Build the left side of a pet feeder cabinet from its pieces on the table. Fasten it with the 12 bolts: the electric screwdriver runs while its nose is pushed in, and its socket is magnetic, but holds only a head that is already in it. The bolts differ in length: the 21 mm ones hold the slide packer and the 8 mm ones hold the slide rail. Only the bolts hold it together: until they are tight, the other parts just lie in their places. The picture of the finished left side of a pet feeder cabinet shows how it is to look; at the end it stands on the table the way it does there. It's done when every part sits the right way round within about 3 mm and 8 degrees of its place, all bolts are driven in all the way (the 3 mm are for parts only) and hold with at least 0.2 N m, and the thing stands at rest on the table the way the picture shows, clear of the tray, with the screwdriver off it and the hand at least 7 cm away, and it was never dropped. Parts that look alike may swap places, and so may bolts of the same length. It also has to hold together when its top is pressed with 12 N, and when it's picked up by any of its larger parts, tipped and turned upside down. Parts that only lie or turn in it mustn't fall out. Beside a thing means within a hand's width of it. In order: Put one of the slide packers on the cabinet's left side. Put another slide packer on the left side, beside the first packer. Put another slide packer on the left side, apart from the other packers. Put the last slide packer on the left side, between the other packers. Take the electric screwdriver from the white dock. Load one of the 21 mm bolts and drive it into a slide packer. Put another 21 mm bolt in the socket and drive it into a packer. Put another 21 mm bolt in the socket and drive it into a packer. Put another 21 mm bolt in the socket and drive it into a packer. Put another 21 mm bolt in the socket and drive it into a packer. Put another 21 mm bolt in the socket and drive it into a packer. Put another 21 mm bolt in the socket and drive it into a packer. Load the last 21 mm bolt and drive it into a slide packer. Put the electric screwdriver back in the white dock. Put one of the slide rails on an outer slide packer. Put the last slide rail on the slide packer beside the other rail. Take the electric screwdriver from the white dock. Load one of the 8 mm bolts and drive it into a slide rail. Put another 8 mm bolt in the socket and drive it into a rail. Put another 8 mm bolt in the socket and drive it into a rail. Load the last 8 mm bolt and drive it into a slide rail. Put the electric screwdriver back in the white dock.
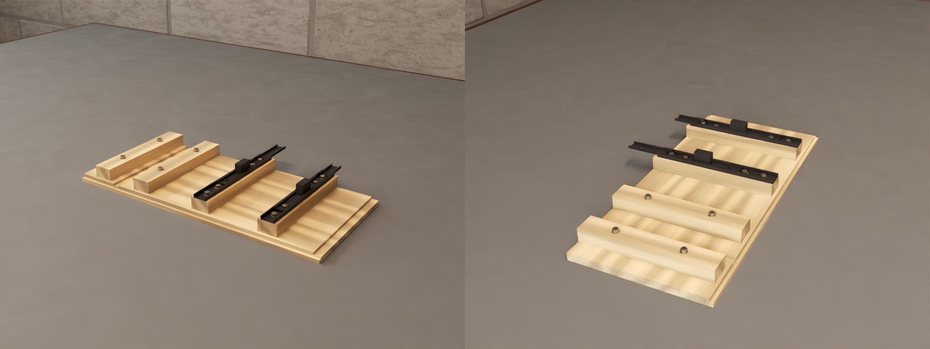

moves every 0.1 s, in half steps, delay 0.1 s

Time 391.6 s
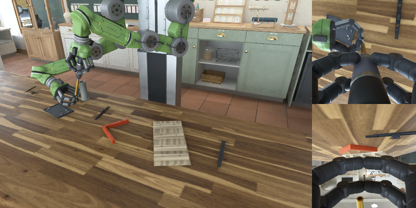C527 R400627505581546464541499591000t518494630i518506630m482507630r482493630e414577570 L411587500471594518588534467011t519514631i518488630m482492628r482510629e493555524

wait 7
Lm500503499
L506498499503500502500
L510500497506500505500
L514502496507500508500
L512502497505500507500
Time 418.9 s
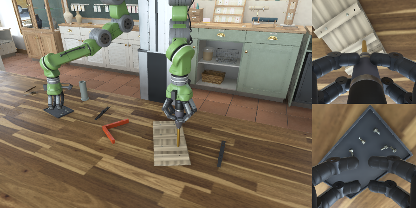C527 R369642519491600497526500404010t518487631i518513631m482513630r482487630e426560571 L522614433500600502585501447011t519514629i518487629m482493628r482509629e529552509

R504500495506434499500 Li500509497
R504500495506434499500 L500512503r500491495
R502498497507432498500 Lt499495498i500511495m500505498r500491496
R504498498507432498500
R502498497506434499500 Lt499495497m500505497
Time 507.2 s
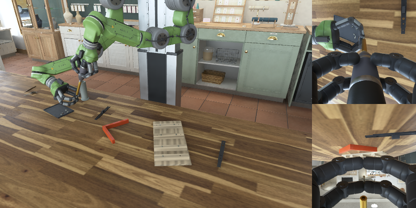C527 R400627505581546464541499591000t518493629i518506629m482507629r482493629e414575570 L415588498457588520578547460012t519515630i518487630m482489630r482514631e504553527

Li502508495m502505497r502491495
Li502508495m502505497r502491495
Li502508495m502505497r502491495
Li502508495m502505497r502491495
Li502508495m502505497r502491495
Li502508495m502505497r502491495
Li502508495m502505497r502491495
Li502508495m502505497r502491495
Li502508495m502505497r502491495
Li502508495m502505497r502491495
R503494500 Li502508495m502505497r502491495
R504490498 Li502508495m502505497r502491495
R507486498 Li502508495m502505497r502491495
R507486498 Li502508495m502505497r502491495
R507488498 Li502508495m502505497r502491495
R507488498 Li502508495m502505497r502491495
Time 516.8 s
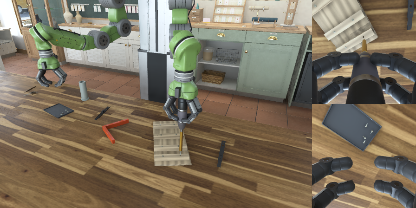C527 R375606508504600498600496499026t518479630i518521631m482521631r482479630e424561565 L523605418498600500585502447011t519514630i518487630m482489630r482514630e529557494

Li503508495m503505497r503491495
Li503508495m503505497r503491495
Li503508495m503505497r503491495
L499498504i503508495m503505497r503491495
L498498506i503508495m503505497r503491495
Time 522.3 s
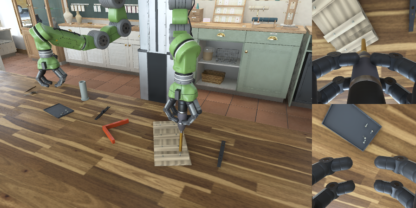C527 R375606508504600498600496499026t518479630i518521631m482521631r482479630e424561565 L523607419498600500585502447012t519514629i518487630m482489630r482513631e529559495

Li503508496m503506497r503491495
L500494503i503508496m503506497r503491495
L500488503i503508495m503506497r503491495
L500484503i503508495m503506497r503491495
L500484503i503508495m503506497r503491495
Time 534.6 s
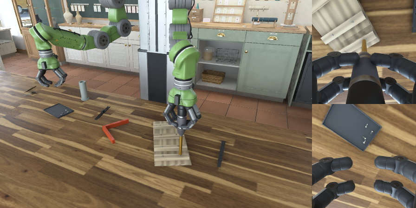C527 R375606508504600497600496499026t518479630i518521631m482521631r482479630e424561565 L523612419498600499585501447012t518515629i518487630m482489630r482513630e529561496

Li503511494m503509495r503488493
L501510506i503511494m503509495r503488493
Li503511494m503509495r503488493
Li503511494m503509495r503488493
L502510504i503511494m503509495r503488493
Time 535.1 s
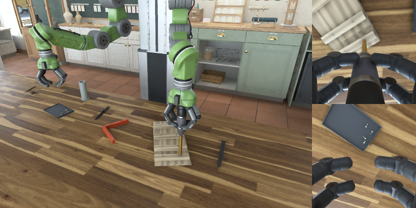C527 R375606508504600498600496499026t518479630i518521631m482521631r482479630e424561565 L523612419498600499585501447012t518515629i518487630m482489630r482514630e529561496

Li503511494m503509495r503488493
Li503511494m503509495r503488493
L502510504i503511494m503509495r503488493
Li503511494m503509495r503488493
L502512504i503511494m503509495r503488493
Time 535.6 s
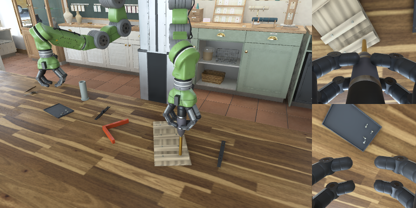C527 R375606508504600497600496499026t518479630i518521631m482521631r482479630e424561565 L523612419498600499585501447012t518515629i518487630m482489630r482514630e529561496

Li503511494m503509495r503488493
Li503511494m503509495r503488493
Li503511494m503509495r503488493
Li503511494m503509495r503488493
Li503511494m503509495r503488493
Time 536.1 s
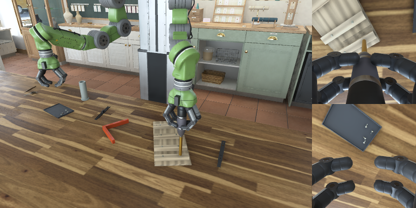C527 R375606508504600498600496499026t518479630i518521631m482521631r482479630e424561565 L523613419498600499585501447012t518515629i518487630m482489630r482514630e529561496

Li503511494m503509495r503488493
Li503511494m503509495r503488493
Li503511494m503509495r503488493
Li503511494m503509495r503488493
Li503511494m503509495r503488493
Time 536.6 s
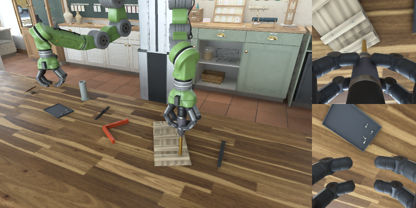C527 R375606508504600497600496499026t518479630i518521631m482521631r482479630e424561565 L523613419498600499585501447012t518515629i518487630m482489630r482514630e529561496

Li503511494m503509495r503488493
Li503511494m503509495r503488493
Li503511494m503509495r503488493
Li503511495m503509495r503488494
Li503511495m503509495r503488494
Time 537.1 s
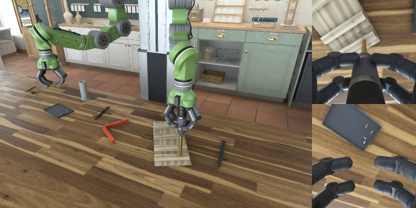C527 R375606508504600498600496499026t518479630i518521631m482521631r482479630e424561565 L523613419498600499585501447012t518515629i518487630m482489630r482514630e529561496

Li503511494m503509495r503488493
L500510503i503511494m503509495r503488493
Li503511494m503509495r503488493
Li503511495m503509495r503488494
Li503511495m503509495r503488494
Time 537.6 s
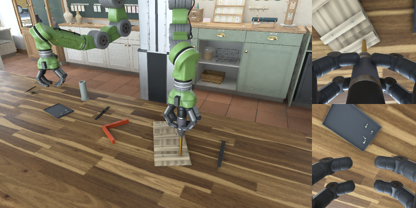C527 R375606508504600497600496499026t518479630i518521631m482521631r482479630e424561565 L523613419498600500585501447012t518515629i518487630m482489630r482514630e529561496

L501510506i503511495m503509495r503488494
Li503511495m503509495r503488494
Li503511495m503509495r503488494
Li503511494m503509495r503488494
Li503511494m503509495r503488494
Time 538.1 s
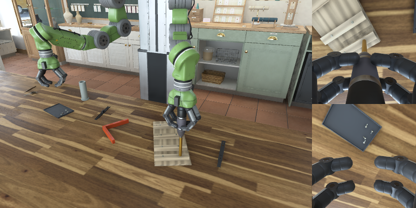C527 R375606508504600498600496499026t518479630i518521631m482521631r482479630e424561565 L523613419498600499585501447012t518515629i518487630m482489630r482514630e529562496

Li503511494m503509495r503488494
L500510503i503511494m503509495r503488494
Li500510495m500509495
hold
L501510506
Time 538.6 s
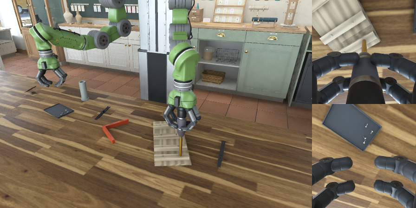C527 R375606508504600497600496499026t518479630i518521631m482521631r482479630e424561565 L523613419498600500585501447012t519514629i518487630m482489630r482514630e529562496

hold
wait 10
L500504503
L503500502502500501500
L512498501503500510500
L521498499505500517500
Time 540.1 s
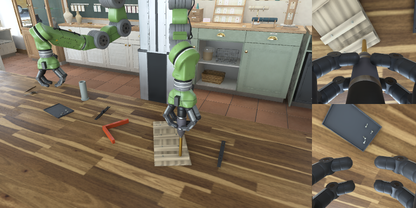C527 R375606508504600498600496499026t518479630i518521631m482521631r482479630e424561565 L523613419498600500585501447012t519514629i518487630m482489630r482514630e529561496

L531500496506500525500
L538504494506500528500
L541506494508500529500
L538508494508500529500
L537510496508500529500
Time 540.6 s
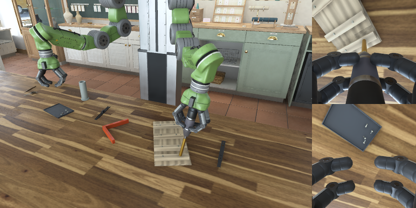C527 R375606508504600497600496499026t518479630i518521631m482521631r482479630e424561565 L530613417475597505582524448012t519514629i518487630m482489630r482514631e540557491

L537510496506500528500
L534510496505500527500
L527508495504500524500
L517500498503500515500
L510492500
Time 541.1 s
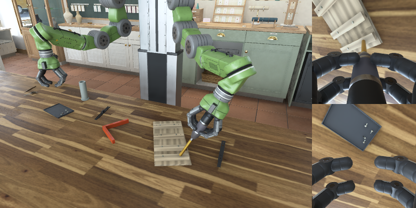C527 R375606508504600498600496499026t518479630i518521631m482521631r482479630e424561565 L538615416453588511573545450012t519514630i518487630m482489630r482514631e549553484

L504480501
L506474502
L505468504
L503470502
L500478503
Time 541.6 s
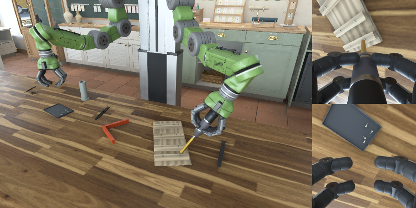C527 R375606508504600498600496499026t518479630i518521631m482521631r482479630e424561565 L539610416453587511573546449012t519515630i518487630m482489630r482514631e550550484

hold
hold
hold
hold
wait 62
R500496503 L498492503
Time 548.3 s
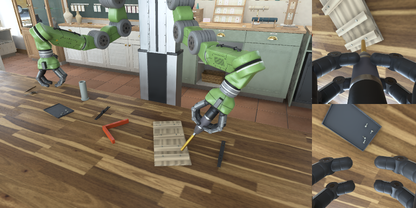C527 R375606508504600498600496499026t518479630i518521631m482521631r482479630e424561565 L539609415453587511573546449012t519515630i518487630m482489630r482514631e550550484

R500484503 L498482503
R499470504e498470499 L500466503e500472497
R498454503e498452499 L500452503e500452497
R498442503e498440499 L500438503e500438497
R500436503e498436496 L499434504e500436497
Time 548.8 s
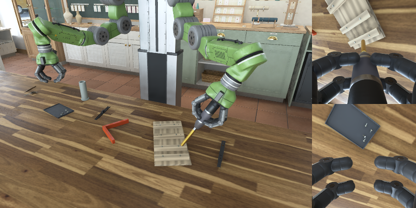C527 R375597508503600498600496499026t518479630i518521631m482521631r482479630e424553565 L539600415453587511573546449012t519515630i518487630m482489630r482514631e550542484

R500434503e500434497 L499430504e500432497
R500434503e498434496 L499430502e500432497
R498440503e497440498 L499436504e500438497
R498450503 L499446504e500448497
R498462503 L500458503
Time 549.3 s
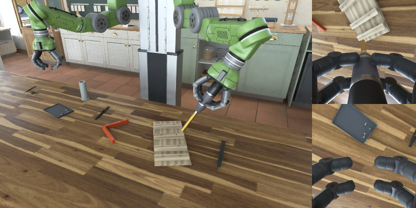C527 R375581508503600498600496499026t518479630i518521631m482521631r482479630e424537565 L539584415453587511573546449012t519515630i518487630m482489630r482514631e550526484

R500476503 L500474503
hold
R500496503
hold
hold
hold
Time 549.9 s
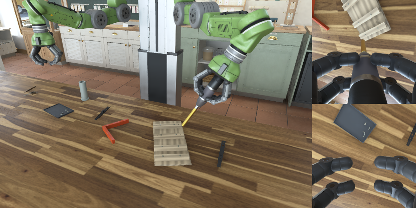C527 R375579508504600498600496499026t518479630i518521631m482521631r482479630e424535565 L539582415452587511573546450012t519515630i518487630m482489630r482514631e550524484

hold
L491498508500500497500
L480502515
L457504532499500494500
L436502549499500492500
L415496563497500490500
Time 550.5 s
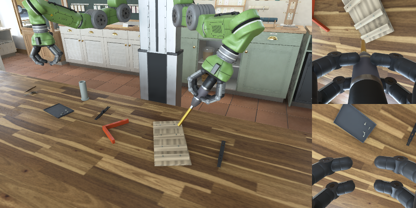C527 R375579508503600498600497499026t518479630i518521631m482521631r482479630e424535565 L532583421456589510575543449012t519515630i518487630m482489630r482514631e544528491

L404492570497500488500
L400490571497502488500
L400490571499502489500
L401492570499500489500
L403494568500500487500e461522556
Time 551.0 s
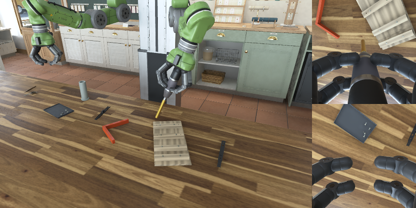C527 R375579508504600498600496499026t518479630i518521631m482521631r482479630e424535565 L507582438467594507579532448012t519515630i518487630m482489630r482514631e532533511

L401494567499500489500e466528547
L400494569499502489500e468528541
Re498492499 L399492570499502489500
L400494571500500487500e469514529
L400494571499500489500
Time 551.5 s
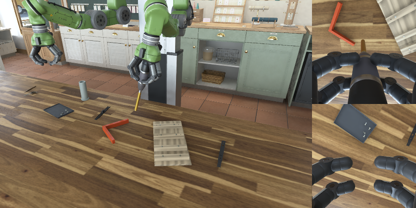C527 R375578508504600498600496499026t518479630i518521631m482521631r482479630e424535565 L482581455478597505582521448012t518515630i518487630m482489630r482514631e524538522

L400498571499500489500
L400494569499500489500
L402498573499500489500
L403496571499502489500
L403492571499502489500
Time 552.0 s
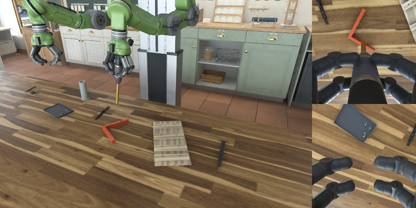C527 R375579508504600498600496499026t518479630i518521631m482521631r482479630e424536565 L457581473489599503584511447012t518515630i518487630m482489630r482514631e515537527

L405492568499500489500
L411494565497500490500
L429496551498500493500
L454496535498500496500
L478498518
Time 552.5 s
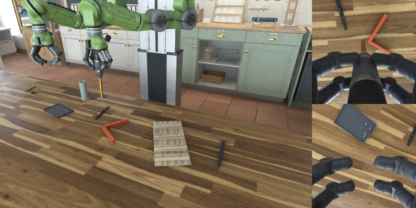C527 R375579508504600498600496499026t518479630i518521631m482521631r482479630e424536565 L438581486498600501585502447012t518514630i518487630m482489630r482513631e504533527

hold
L504496501502500501500
hold
hold
hold
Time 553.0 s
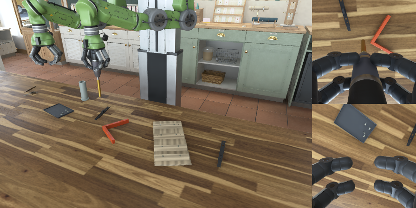C527 R375579508504600498600496499026t518479630i518521631m482521631r482479630e424536565 L436581487498600501585502447012t518514630i518487630m482489630r482513631e502532527

R502498501 B499498500
B495491500
B488482500
B482472500
B476463500
B471455500
